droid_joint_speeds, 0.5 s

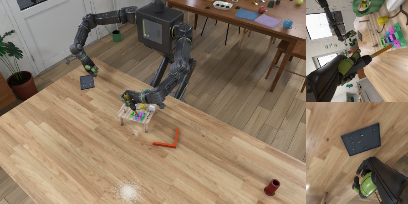R joints 77 56 -87 87 -65 75 -58, 475 -201 851, -2 92 -39, -23 -39 -89, 0, tips 18 36 106, 18 58 108, 7 43 74, -10 40 66, -21 39 59. L joints 78 29 -38 31 107 -87 -147, 688 247 993, 73 -43 -53, 53 85 4, 0, tips 65 -96 79, 21 -34 78, 5 -29 62, -11 -28 57, -27 -37 67. Torso joints 357. Base. Camera 1253 895 1890, -55 -43 -71, -60 80 -2

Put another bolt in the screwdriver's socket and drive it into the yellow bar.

[0.03, 0.05, -0.02, 0.12, -0.40, -0.10, -0.41, 0.99, 0.000, 0.000, 0.000, 0.000, 0.000, 0.000, 0.000, 0.000, 0.000, 0.000, 0.000, 0.000, 0.000, 0.000, 0.000, -0.02, 0.01, 0.01, 0.02, 0.01, 0.02, 0.01, 1.00, 0.000, 0.000, 0.000, 0.002, 0.002, -0.002, 0.000, 0.000, 0.000, 0.000, 0.000, 0.000, 0.000, 0.000, 0.000, 0.000, 0.000, 0.000, 0.000]
